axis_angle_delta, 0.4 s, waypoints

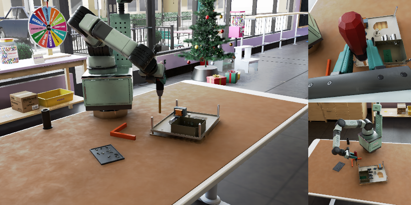R 368 255 271, -75 33 -58, 40 91 -1, 31. Camera 1654 177 572, -95 4 -30, 5 100 -2

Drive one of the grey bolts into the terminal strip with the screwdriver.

position: 11.3 -12.2 -1.7; rotation: 0.01 -0.05 -1.00 13.5; gripper: 0.0
